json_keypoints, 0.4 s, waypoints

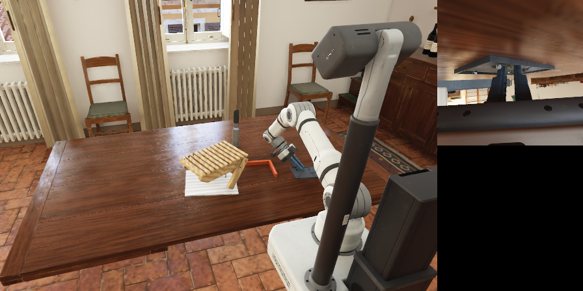R 573 -168 18, -66 -49 -57, 59 -80 0, 10. Base. Camera -505 575 874, 83 -23 -50, -27 -96 0
{"arm": {"points": [652.5, -109.3, 86.9, 564.4, -155.5, 18.1, 582.3, -179.8, 18.1]}, "base": [0.0, 0.0, 0.000]}

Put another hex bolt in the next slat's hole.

{"arm": {"points": [652.3, -109.0, 86.7, 567.4, -159.6, 17.8, 579.5, -175.7, 17.8]}, "base": [0.2, 0.1, -0.001]}
